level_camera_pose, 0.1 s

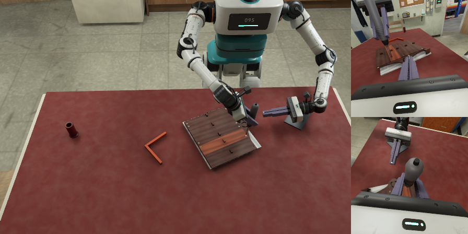R 345 1073 805, 65 76 6, 8 1 -100, 31. L 435 1150 902, -97 25 0, 0 0 100, 2. Base. Camera 1235, -1 79 61, 100 2 0
R586768451565576506508501400031 L609787476403525500500500600002 B500500500

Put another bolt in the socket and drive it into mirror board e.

R586766451565576506508501400000 L609788476403525500500500600003
